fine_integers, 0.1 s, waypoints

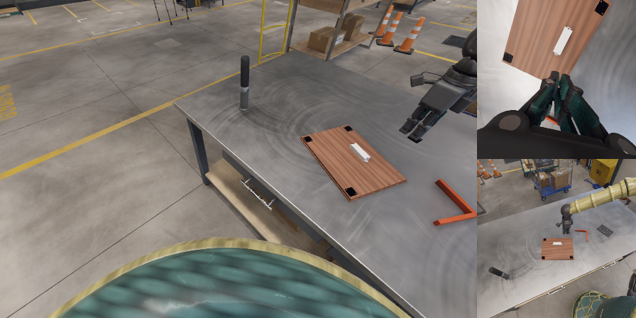R 635 -402 188, 0 1 -100, 65 -76 -1, 5. Camera 125 13 564, 63 12 -77, 19 -98 0
63524,-40160,18820,-29348,-10850,-44,472

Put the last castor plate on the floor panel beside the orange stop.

63073,-44253,15231,-29915,-9404,90,464
